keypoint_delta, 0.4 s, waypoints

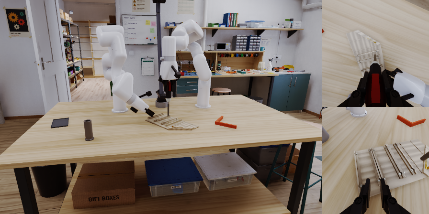R -71 418 1234, 67 66 33, 46 -2 -89, 22. L 46 240 1164, 0 100 -2, -87 -1 -48, 28. Camera 1245, 0 30 96, 100 0 0

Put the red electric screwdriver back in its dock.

R489450480548434519555429448 L510480510533501510469501498
